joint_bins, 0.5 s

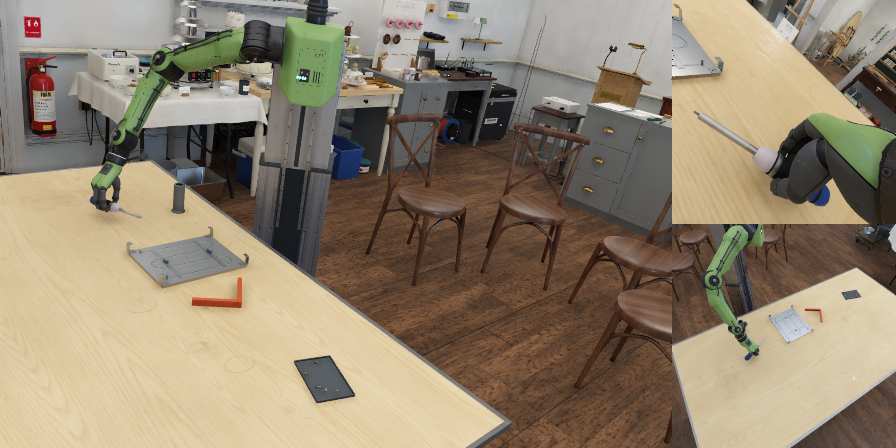R joints -52 59 68 5 83, 134 -598 812, -7 6 -100, 87 -48 -9, 25, tips 15 27 124, 24 67 125, 7 67 125, -10 43 56. Torso joints 847. Base. Camera 1981 -69 1657, -91 11 -40, 5 99 15

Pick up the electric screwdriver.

106 150 142 126 153 28 128 128 128 128 128 128 128 128 128 128 128 128 128 128 128 128
